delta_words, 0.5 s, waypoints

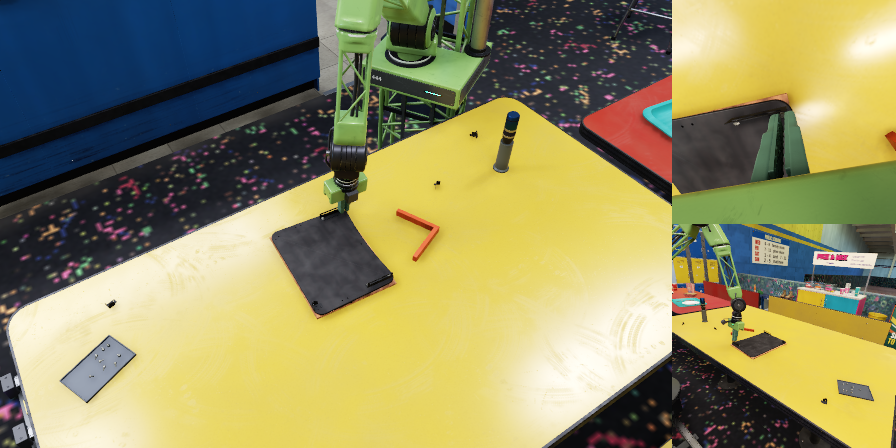R -15 1187 1146, -7 99 14, 88 0 47, 5. Base. Camera 1971, -2 73 68, 100 3 0

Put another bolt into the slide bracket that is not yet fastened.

R left 1 down 5 close 5 B500500500
